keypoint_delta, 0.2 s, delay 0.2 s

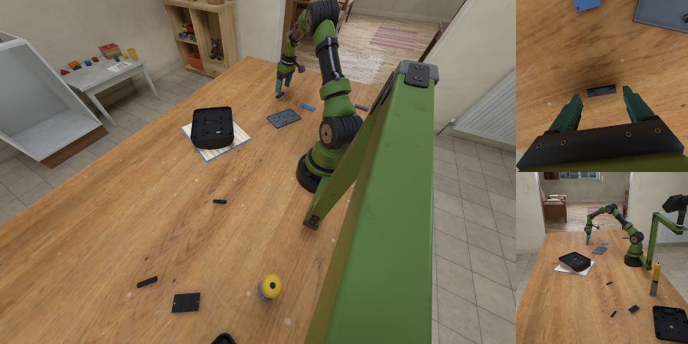R 133 482 912, -8 99 6, -64 0 -77, 74. Camera 537, 0 81 59, 100 0 0

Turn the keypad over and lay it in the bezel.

R503504503500499501500500502
